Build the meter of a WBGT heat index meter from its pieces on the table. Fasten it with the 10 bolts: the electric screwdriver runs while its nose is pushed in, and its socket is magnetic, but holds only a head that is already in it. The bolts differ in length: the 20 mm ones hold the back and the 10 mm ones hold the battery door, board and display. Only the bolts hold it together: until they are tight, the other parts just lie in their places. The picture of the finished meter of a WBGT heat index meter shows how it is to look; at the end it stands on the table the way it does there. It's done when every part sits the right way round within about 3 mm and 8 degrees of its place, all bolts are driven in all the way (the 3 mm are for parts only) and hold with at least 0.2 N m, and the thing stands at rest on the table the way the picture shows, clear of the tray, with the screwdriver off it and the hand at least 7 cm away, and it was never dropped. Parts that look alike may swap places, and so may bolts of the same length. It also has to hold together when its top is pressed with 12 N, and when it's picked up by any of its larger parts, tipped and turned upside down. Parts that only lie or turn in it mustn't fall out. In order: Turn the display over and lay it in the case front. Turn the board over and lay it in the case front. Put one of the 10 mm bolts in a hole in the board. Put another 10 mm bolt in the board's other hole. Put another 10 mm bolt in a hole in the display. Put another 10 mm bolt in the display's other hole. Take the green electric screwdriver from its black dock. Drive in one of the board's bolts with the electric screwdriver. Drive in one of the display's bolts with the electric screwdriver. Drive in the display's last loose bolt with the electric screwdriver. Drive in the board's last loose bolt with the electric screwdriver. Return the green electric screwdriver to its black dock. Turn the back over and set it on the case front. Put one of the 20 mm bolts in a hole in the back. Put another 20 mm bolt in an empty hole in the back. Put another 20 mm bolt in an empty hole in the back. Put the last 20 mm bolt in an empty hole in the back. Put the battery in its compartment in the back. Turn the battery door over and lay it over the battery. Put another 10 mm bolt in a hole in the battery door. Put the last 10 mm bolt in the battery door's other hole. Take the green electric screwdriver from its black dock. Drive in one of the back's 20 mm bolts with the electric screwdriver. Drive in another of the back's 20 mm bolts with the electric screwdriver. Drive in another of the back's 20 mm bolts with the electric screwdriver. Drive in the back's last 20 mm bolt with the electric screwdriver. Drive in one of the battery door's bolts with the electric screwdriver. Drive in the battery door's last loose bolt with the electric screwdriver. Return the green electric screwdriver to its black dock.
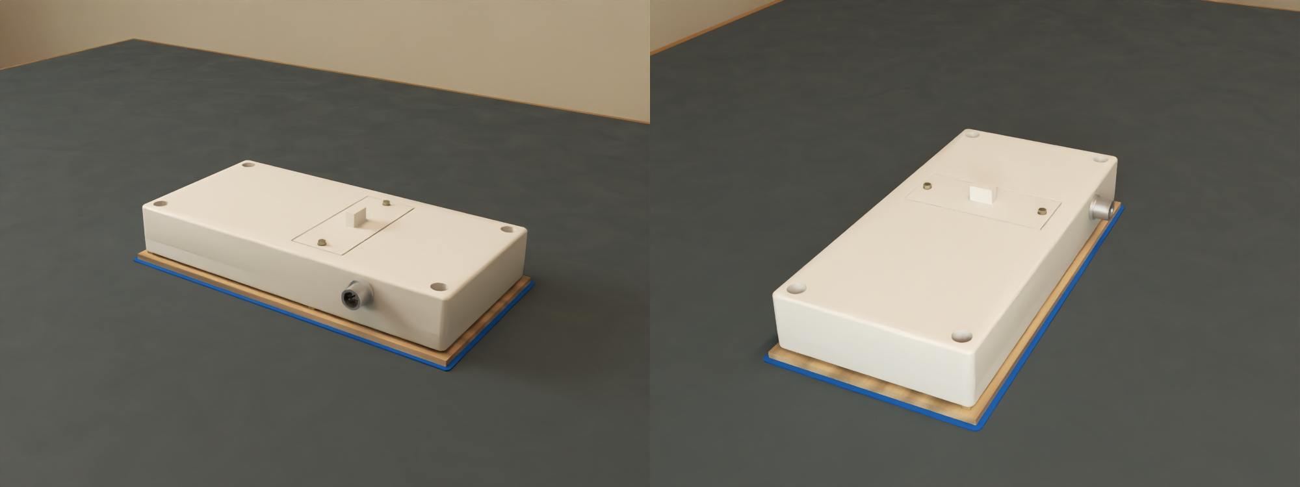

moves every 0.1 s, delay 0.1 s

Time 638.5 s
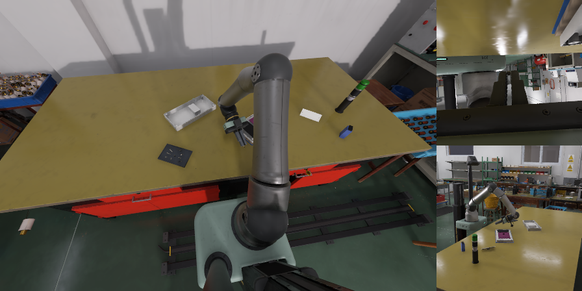C556 R532648350538546420590502544006e535554341

R519498533504489527500
R523497538505486530500
R525497539506484530500
R525497539506482530500
R525497540507481529500
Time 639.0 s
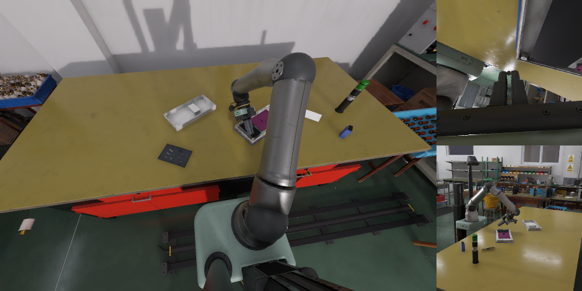C556 R542646368527567431568538563006e548553338

R525497541509480528500
R525496541510479527500
R525496541510478525500
R524497541512477524500e529516499
R524497541513476523500
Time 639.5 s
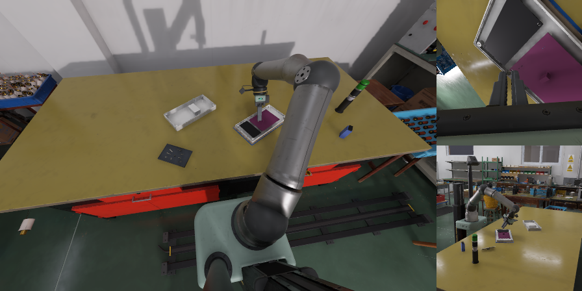C556 R557644393507588453507547588006e567559337

R525496542514475522500
R524496543515475520500
R525497542516475518500
R521504538515477516500
R516513531513481512500
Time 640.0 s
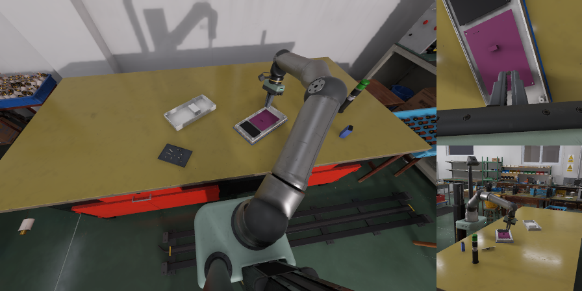C556 R569641413489596475456519588006e576569338

R509519520509488507500
R502522509
R499520502
R499515499
R499509498
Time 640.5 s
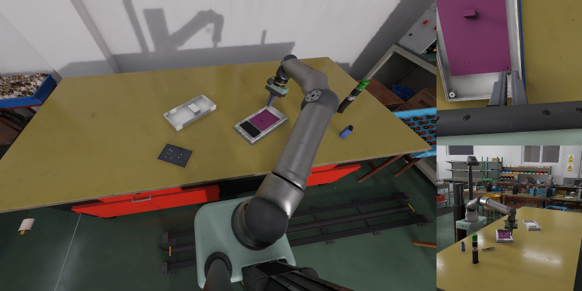C556 R574650422481597485439501579006e580580342

hold
R500501500
hold
R500500500
hold
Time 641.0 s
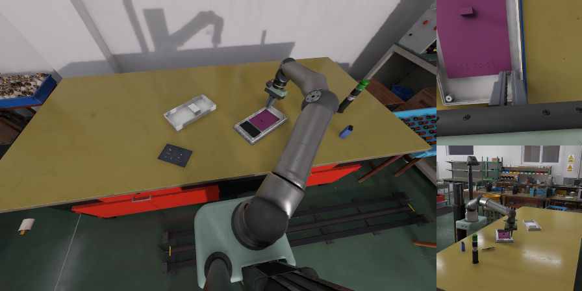C556 R574652422482597485439501580006e580580342

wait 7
R500501500
R499502499
hold
hold
hold
hold
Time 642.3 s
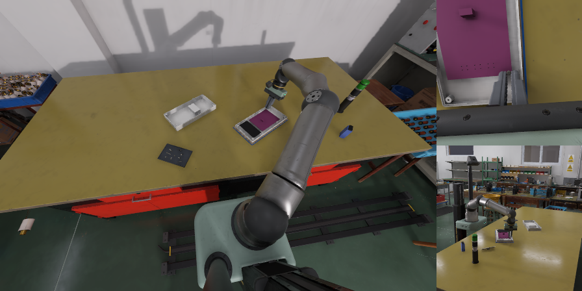C556 R573653421482597485439501580006e580580341

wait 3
R500501500
R500503500
R500504500
R501504500
R501504500
R501504500
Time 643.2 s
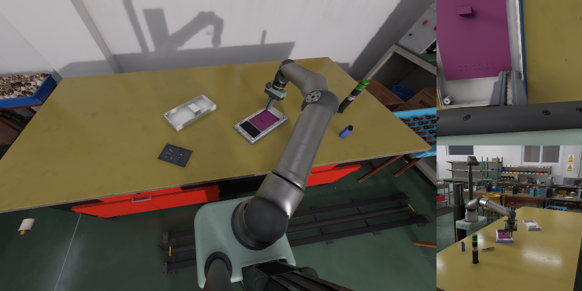C556 R573654422481597485439501580006e581581342

R501505500500500500500
R501504500
hold
hold
hold
R500503500
hold
R501504500
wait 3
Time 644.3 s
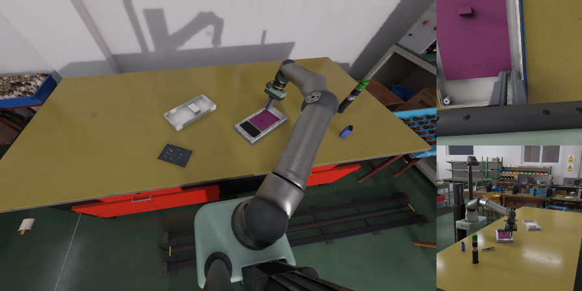C556 R573654422481597484439501579006e581581342

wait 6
R501503500
R502503500
R503503500
R503502500
hold
R499500501
R499502501
R499503500
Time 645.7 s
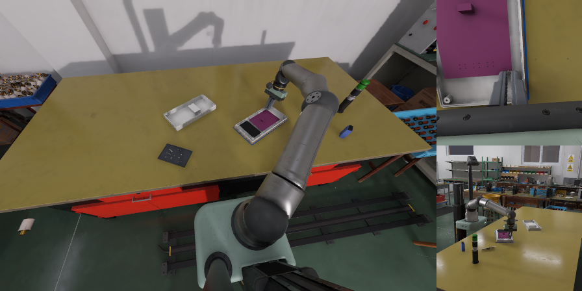C556 R574655422481597485439501580006e581581342

hold
R500502500
R500503500
R500504500
R500505500
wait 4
Re490492503
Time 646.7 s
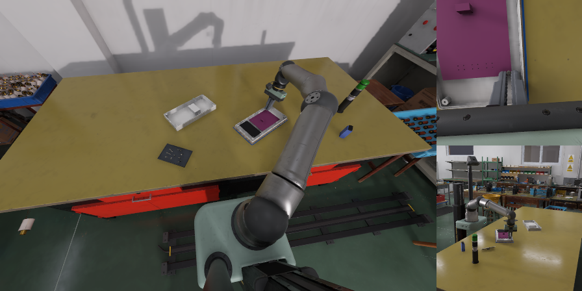C556 R574655422481597485439501580006e581582342

hold
R500504500
R500503500
R500502500
hold
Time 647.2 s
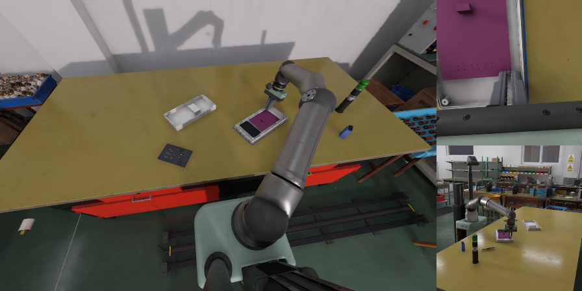C556 R574655422481597485439501580006e578579343

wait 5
R500502500500500500514
R500502500500500500507
hold
hold
hold
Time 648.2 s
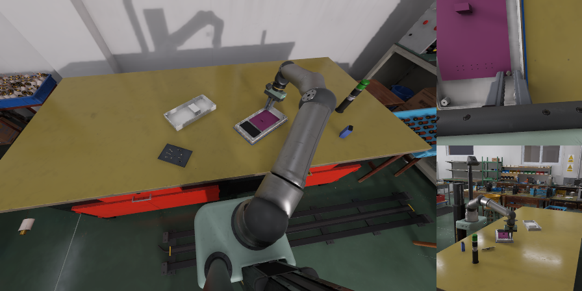C556 R574656422481597485439501580013e578579342

R500497500
R500494500
R500490500
R500486500
R500481500
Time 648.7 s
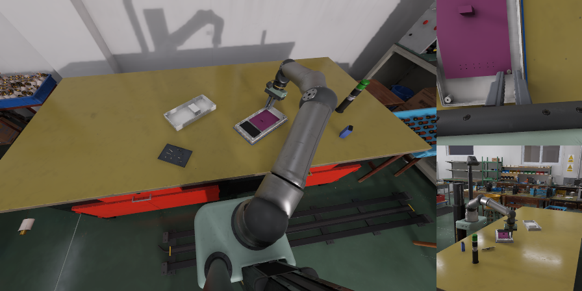C556 R574653422481597485439501580013e578578342

R499479500
R499485500
R500493500
R500499500
hold
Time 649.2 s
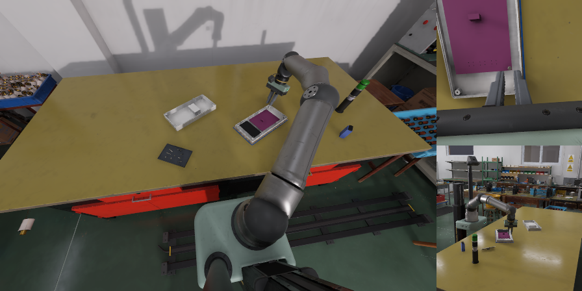C556 R574645421481597485439501580013e577575341

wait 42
R498500499
R491500494502498498500
R482500488504496495500
R471499480506494493500
R463501475507492492500
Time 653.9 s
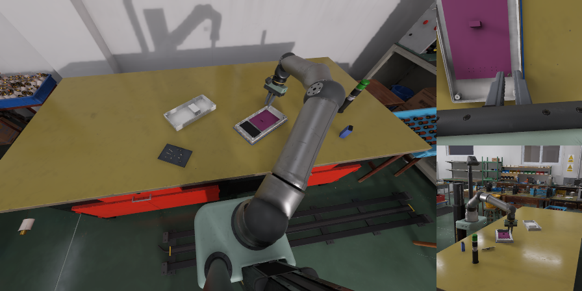C556 R570646419485598487437501578013e577569338

R461500473508491491500
R461501474509491491500
R460501473509492492500
R459501473509492492500e476469479
R459501473509491492500
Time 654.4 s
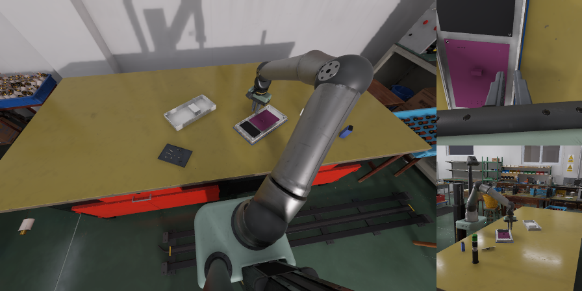C556 R548646404502600502426500567013e567547325

R459500474509491493500
R458500474510491493500
R458500473510492493500
R458500473510492494500
R459500473511491494500
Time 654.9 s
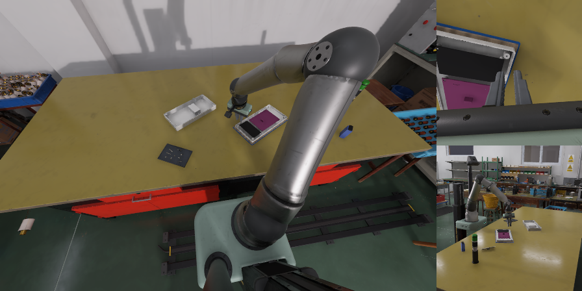C556 R526647390515596522416501554013e549533315

R459499473511491494500
R459498473511492495500
R458499475511492495500e474494489
R457500476511491495500
R456500476511491496500
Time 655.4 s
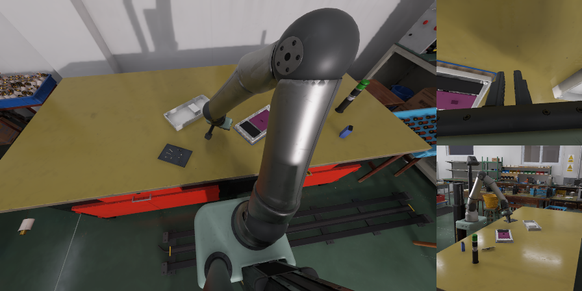C556 R503646375519587545408500539013e531526305

R455499473512492496500
R456499473512492497500
R458498474512492497500
R458497475512492497500
R455498475512491498500
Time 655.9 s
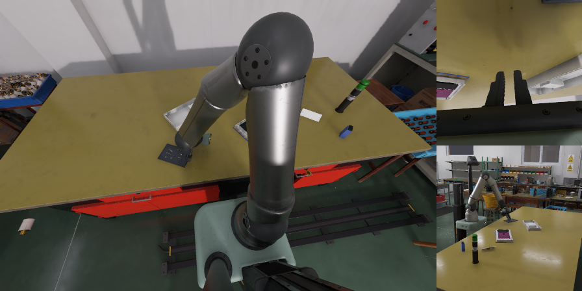C556 R479646361516573566403500524013e517527305

R455498474512491498500e467515512
R456498473512492498500
R456499472512492499500
R456500472512491499500
R461506475511492500500
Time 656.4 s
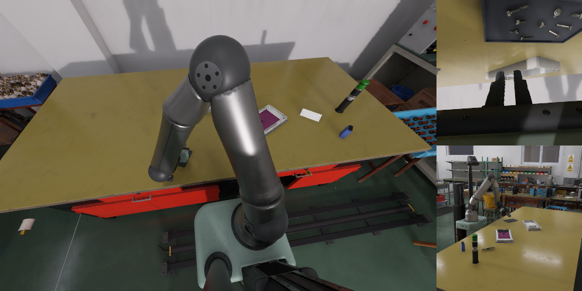C556 R454645346506556583400500507013e498535310

R469513481509494500500
R483520490505497500500
R495524496502499500500
R500521499
R500515500e492514508
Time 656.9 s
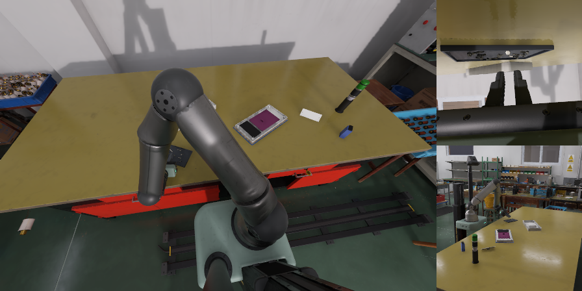C556 R441653337498544590400500498013e479548312

R500508500
hold
R500500500
hold
hold
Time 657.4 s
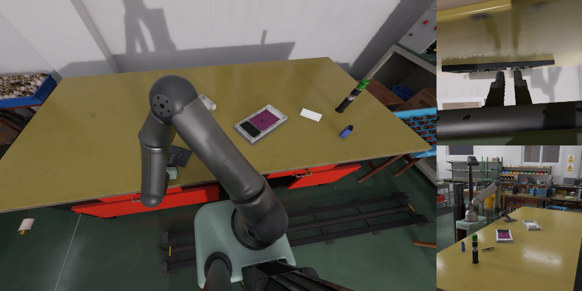C556 R441657337498544590400500498013e477552314

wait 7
R500501500
R500502500
R500503500
R499503500
R499502499
R500502499
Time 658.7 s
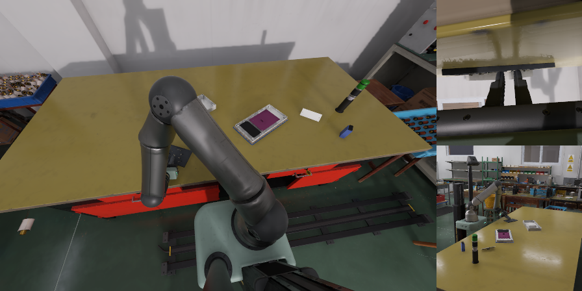C556 R441658337498544590400500498013e476553314

R500502500
R500502500
R500502500
R500503500
hold
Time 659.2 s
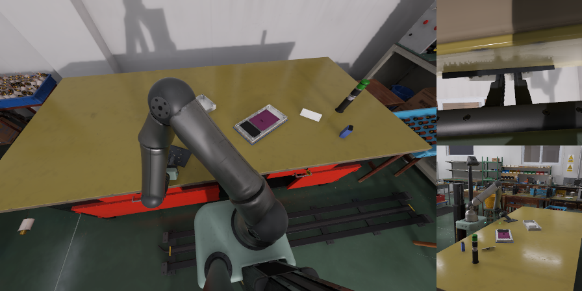C556 R441659337498544590400500498013e475554314

hold
hold
hold
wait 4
Re490487470
hold
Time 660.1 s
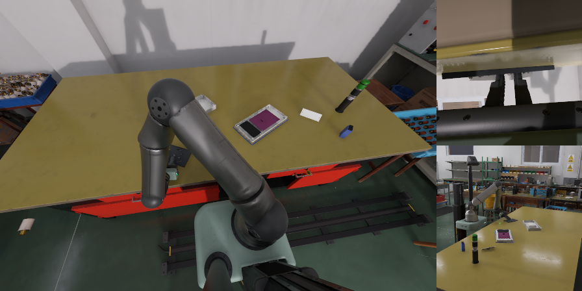C556 R440659337498543590400500498013e473552309

hold
hold
hold
R500503500499500500487
R500502500
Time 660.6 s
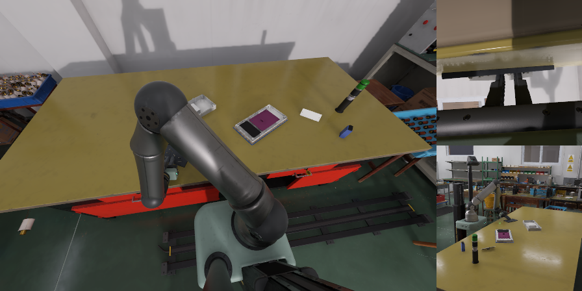C556 R440659337498543590400500498006e472551306

hold
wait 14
R500499500
R500492500
R502482500499501500500
R509473503497505500500
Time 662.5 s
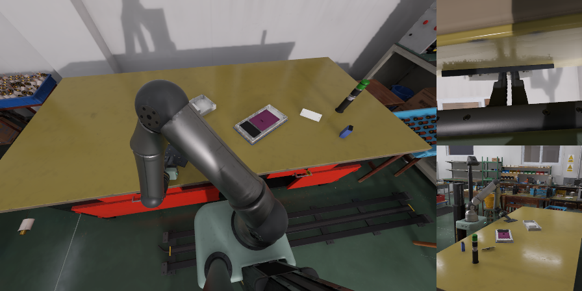C556 R441656337499544590400500499006e476547305

R521473507494511500500
R536483512490519501500
R547494514487525503500
R551499514486527504500
R551500512486527505500
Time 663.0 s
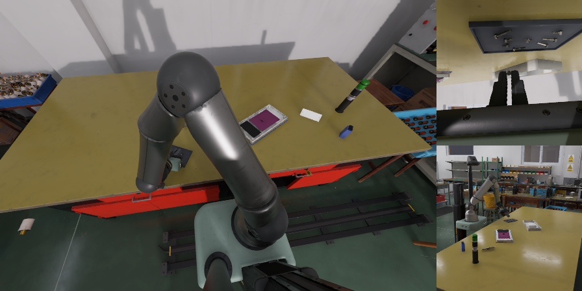C556 R458647342524559577405499530006e494534304

R549499512486528507500
R548498513487528508500
R547498514489527509500
R547499515490527510500
R546499513491527512500
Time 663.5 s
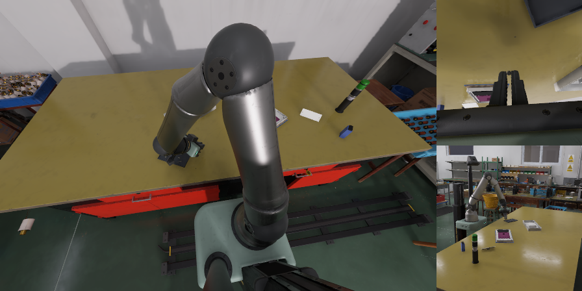C556 R485646350545579542433499574006e512528304

R545498512492527512500
R545497512493526513500
R544497513495527514500
R543497513497527514500
R542497513498527514500
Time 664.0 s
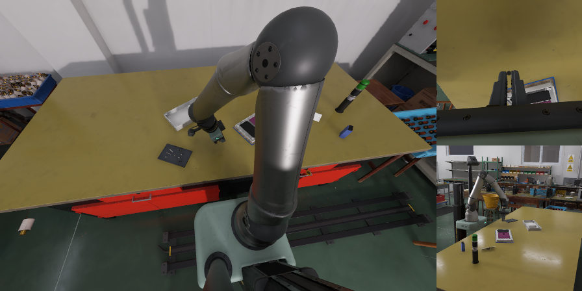C556 R507645357537592511473499596006e525525302

R542498515499527514500
R542498516501526514500
R543497517503526514500e527501499
R543495519504527514500
R543496519505527514500
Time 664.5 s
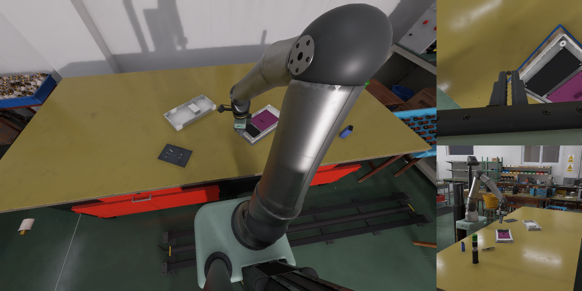C556 R531643365512599499524498597006e538524300

R543496520507527513500
R543496520509527512500
R541499520509525511500
R535506517508522508500
R526514513507516506500
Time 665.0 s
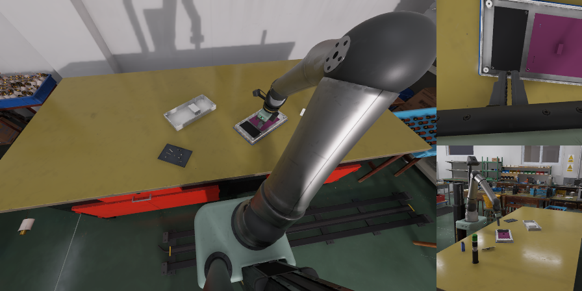C556 R555641376490599512569499572006e551526300

R513520506504508503500
R504522501
R499519500
R499513499
R500506499
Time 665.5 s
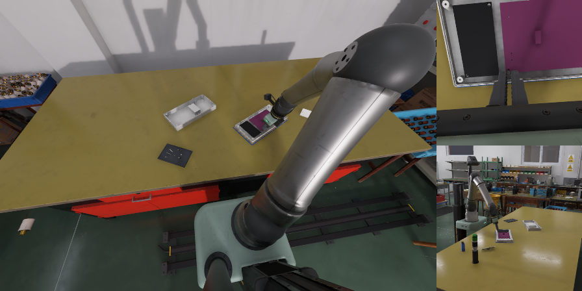C556 R562652379487597519579499561006e558530306

hold
R500500500
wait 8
R500501500
R500503500
R500504500
R500503500
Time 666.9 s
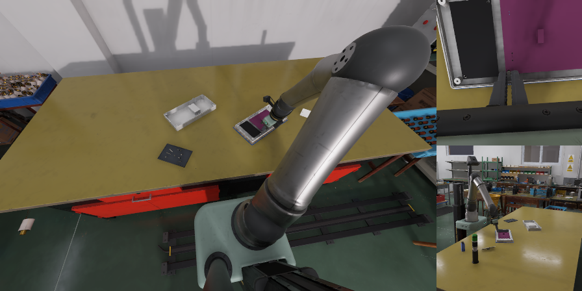C556 R562653379487597519579499561006e559531306

R500503500
R500504500
R500504500500501500500
R500503500
R500503500
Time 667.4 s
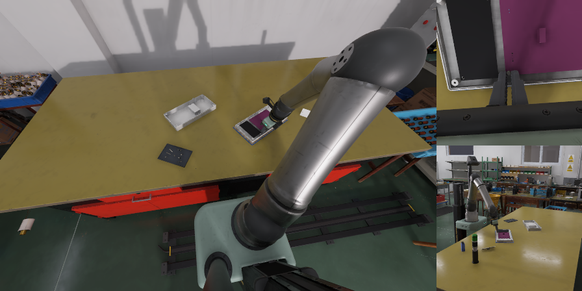C556 R562655379487597519580499561006e559531307

R500503500
hold
hold
hold
hold
R500504501
hold
R500503501
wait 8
R500503500
R500502500
hold
hold
hold
R499502502
hold
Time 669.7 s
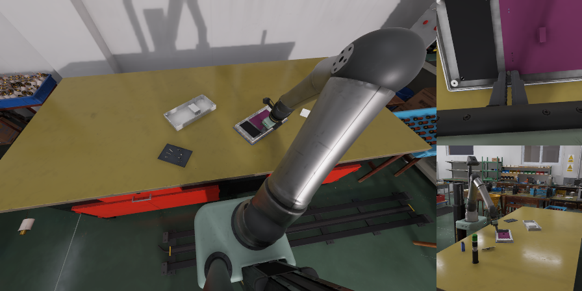C556 R562655379487597520580499560006e559531308

hold
hold
R499502501
R500502501
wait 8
R500501501
hold
R500500501
hold
hold
hold
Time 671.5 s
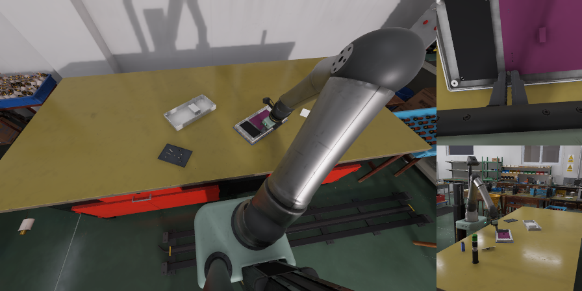C556 R562655379487597519580499560006e559532308

hold
hold
hold
hold
R500501500
R500502500
hold
hold
R500502501
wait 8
R500502500
hold
hold
hold
R500502501
R499502502
hold
hold
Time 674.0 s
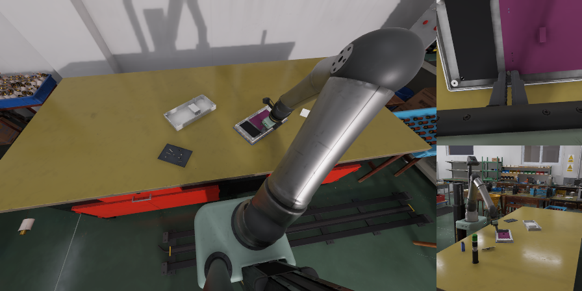C556 R562655379487597519580499560006e559532308

hold
R500502501
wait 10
R500502500
hold
hold
hold
hold
hold
hold
hold
R499501500
hold
hold
hold
R499501500500499500515
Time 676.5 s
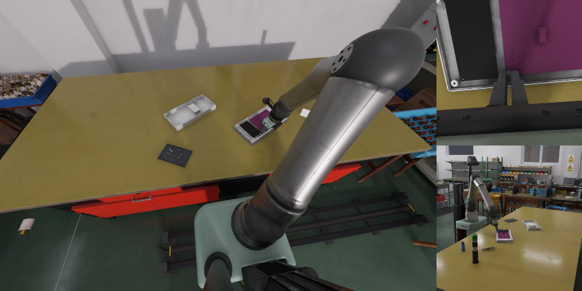C556 R562655379487597520580498560006e559531308

R499501500500500500507
hold
hold
R500498500
R500495500
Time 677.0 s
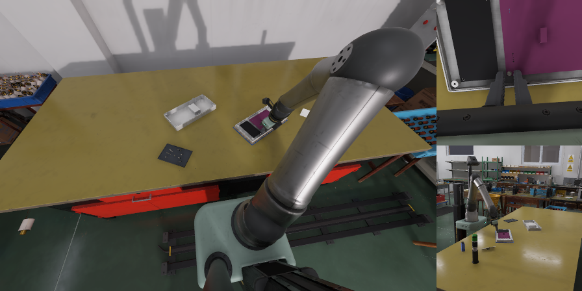C556 R561656379487597520580498560013e559531308

R500491500
R500486500
R501482500
R501480500
R500484500
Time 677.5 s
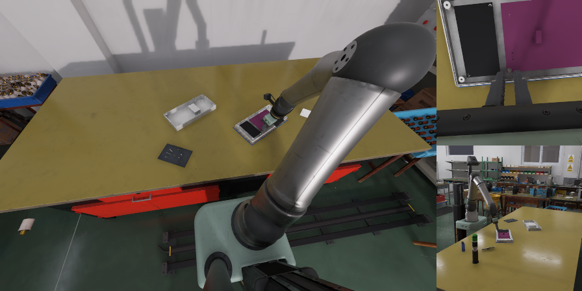C556 R562648379487597520580498560013e557529304

R500492500
hold
hold
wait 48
R499500500500499500496
R491501496497497498500
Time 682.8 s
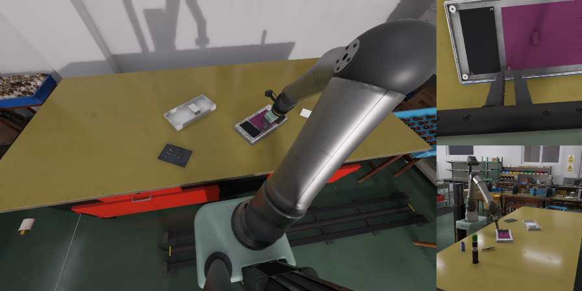C556 R562645379487597520580498560013e555528302

R481502492494494496500
R469501489492490493500
R460500485490487491500
R456500483489485489500
R458501482490485488500
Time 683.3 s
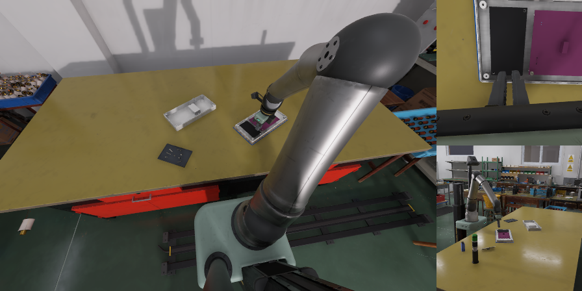C556 R549646375495600507570499572008e547526303

R458502482490485487500
R457502482490485487500
R456501484491485486500
R455499484493485486500
R455498485494485486500
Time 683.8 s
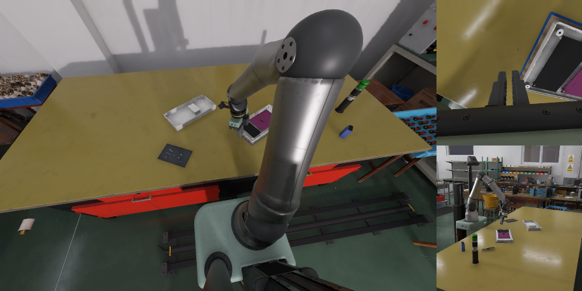C556 R525647365520597490546499589008e533527307

R457498486494485485500
R457498487495485485500
R457498486496485485500e470514515
R457499486497485484500
R456500487498485484500
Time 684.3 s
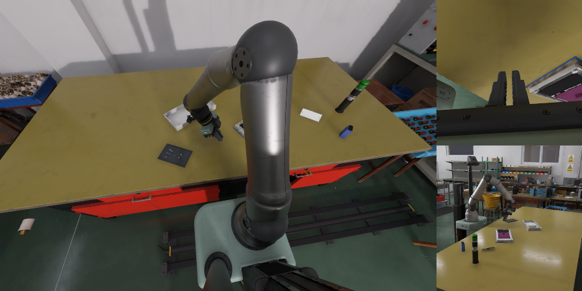C556 R500645357550586492518499598008e517532314

R456500487498485484500
R457499487499485484500
R456499488501485484500
R456498489502485484500
R456498490503485484500
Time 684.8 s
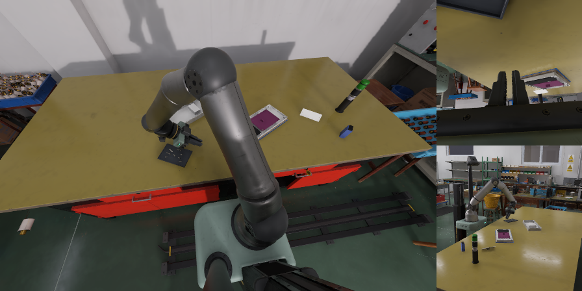C556 R476645350574567508489500599008e494543318

R456499491503485485500
R462507492503488488500
R471517493503491491500
R485522496502494494500
R495522499
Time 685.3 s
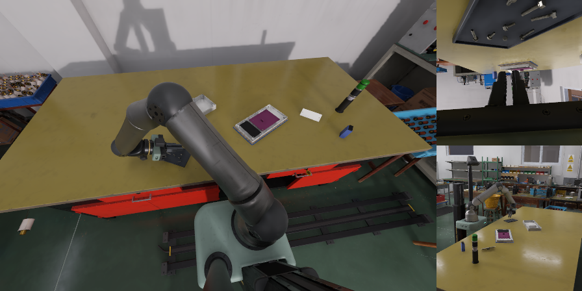C556 R454648345583546530466500594008e471559315

R500519500
R501514500
R501508500
hold
hold
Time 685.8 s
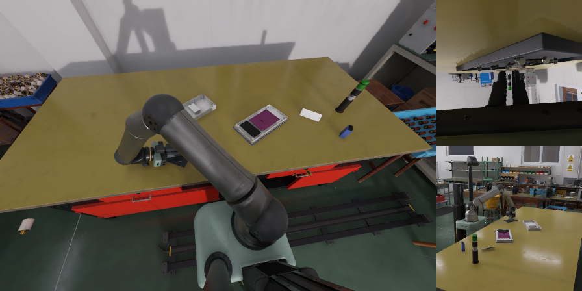C556 R453657344584544533464500593008e467565316

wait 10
R500501500
R499502500
R499503500
hold
R500502500
